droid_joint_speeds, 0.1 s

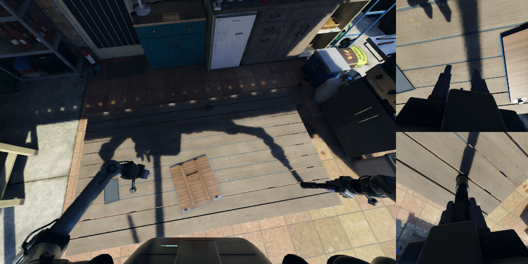R joints 29 84 -87 60 -35 20 22, 202 -746 190, 0 0 -100, 81 -58 0, 29. L joints -11 45 -19 103 -67 -50 84, 270 331 140, 0 0 -100, -19 -98 0, 40. Torso joints 738. Base. Head 0 69. Camera 216 0 1006, 36 0 -93, 0 -100 0

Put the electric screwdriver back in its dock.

[0.00, -0.10, 0.00, -0.13, 0.00, 0.03, -0.02, 1.00, 0.00, 0.01, 0.00, 0.00, -0.01, 0.00, 0.00, 0.57, -0.001, 0.000, 0.000, 0.00, 0.00, 0.00]
